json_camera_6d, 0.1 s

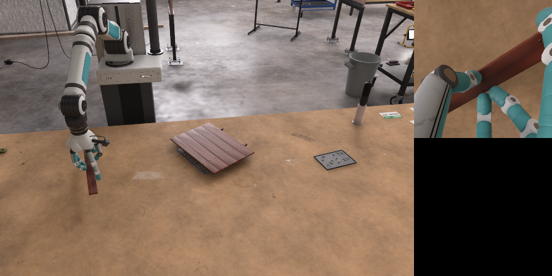R -451 101 1238, 0 83 55, -93 20 -31, 17, tips 0 -17 147, 89 -29 145, 8 14 147, -8 14 146, -88 -29 145. Base. Camera 864, 0 -83 -56
{"arm": {"position": [-0.451, 0.101, 1.238], "rotation": [0.367, 0.514, -0.775, -0.930, 0.203, -0.305], "gripper": 0.017, "thumb": [0.000, -0.017, 0.147], "index": [0.089, -0.029, 0.145], "middle": [0.008, 0.014, 0.147], "ring": [-0.008, 0.014, 0.146], "little": [-0.088, -0.029, 0.145]}, "base": [0.000, 0.000, 0.000]}

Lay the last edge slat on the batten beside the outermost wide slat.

{"arm": {"position": [-0.401, 0.089, 1.254], "rotation": [0.391, 0.512, -0.764, -0.920, 0.222, -0.322], "gripper": 0.002, "thumb": [0.000, -0.009, 0.144], "index": [0.089, -0.029, 0.145], "middle": [0.006, 0.007, 0.143], "ring": [-0.006, 0.009, 0.143], "little": [-0.089, -0.029, 0.145]}, "base": [0.000, 0.000, 0.000]}
